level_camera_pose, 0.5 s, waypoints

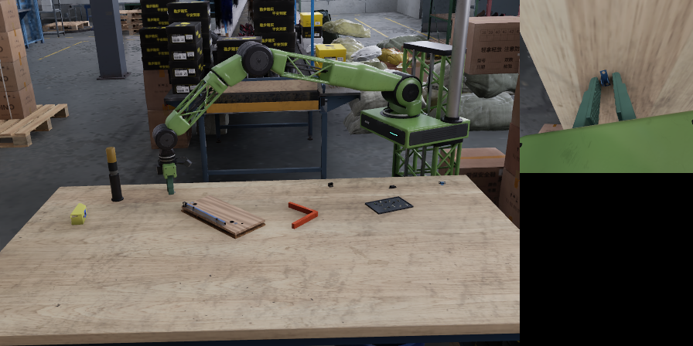R -390 847 1962, 0 100 1, 29 1 -96, 21. Base. Camera 845, -1 37 93, 100 3 0
R403712741500600501529501404021 B500500500

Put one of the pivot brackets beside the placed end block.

R403712741500600501529501404006
